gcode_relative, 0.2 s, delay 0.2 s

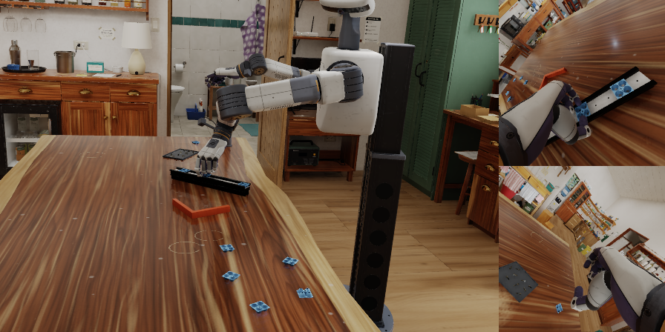R 561 -380 269, 46 -14 -88, 89 3 46, 26, tips 16 19 106, 17 76 107, 6 44 74, -10 40 66, -21 39 60. L 507 92 35, 3 -1 -100, -41 -91 0, 12, tips 16 -28 106, 17 -66 107, 6 -45 66, -10 -43 58, -22 -41 53. Base. Camera 229 1787 574, 7 -96 -28, -99 -9 5

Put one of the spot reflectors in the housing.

T1 G91 G1 X0.0 Y0.0 Z0.0 A0.0 B0.0 C0.0 S26.4
T2 G91 G1 X0.0 Y0.0 Z0.0 A0.0 B0.0 C0.0 S15.3
T2 M100 (thumb) 0.0 3.0 0.0
T2 M100 (index) 0.0 -3.0 0.0
